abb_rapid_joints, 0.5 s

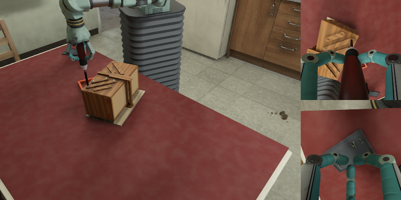R joints 69 35 -83 90 -145 109 116, 520 -217 74, -1 -10 -99, 10 99 -10, 12, tips 0 -14 133, 12 7 133, -12 7 133. L joints 114 52 -118 52 -111 112 -31, 550 542 323, 0 1 -100, 99 17 0, 26, tips 0 23 132, 18 -9 132, -18 -8 132. Torso joints 395. Base. Camera 634 1547 835, -29 -74 -61, -93 37 -1
T_ROB_R: MoveAbsJ [68.8,35.2,-83.3,90.1,-145.1,108.6,116.0], vmax, fine, tool0;
T_ROB_R: g_MoveTo 11.5;
T_ROB_R: Set_thumb [0.0,-14.0,132.9];
T_ROB_R: Set_index [11.6,6.8,132.7];
T_ROB_R: Set_middle [-12.1,6.7,132.8];
T_ROB_L: MoveAbsJ [113.8,52.4,-118.1,51.5,-110.8,112.0,-30.9], vmax, fine, tool0;
T_ROB_L: g_MoveTo 26.2;
T_ROB_L: Set_thumb [0.0,23.2,131.9];
T_ROB_L: Set_index [18.1,-9.3,131.8];
T_ROB_L: Set_middle [-17.8,-8.4,131.7];
Set_torso [395.2];
Set_base [0.0,0.0,0.0];

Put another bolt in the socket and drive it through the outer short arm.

T_ROB_R: MoveAbsJ [68.7,35.2,-83.3,90.2,-145.1,108.6,116.0], vmax, fine, tool0;
T_ROB_R: g_MoveTo 11.6;
T_ROB_R: Set_index [11.2,6.5,132.7];
T_ROB_R: Set_middle [-12.2,6.7,132.7];
T_ROB_L: MoveAbsJ [114.2,52.8,-118.1,52.5,-111.0,112.0,-30.3], vmax, fine, tool0;
T_ROB_L: g_MoveTo 11.6;
T_ROB_L: Set_thumb [0.0,7.5,121.8];
T_ROB_L: Set_index [0.2,2.7,115.9];
T_ROB_L: Set_middle [-0.9,2.4,118.7];
Set_base [0.1,0.0,0.0];
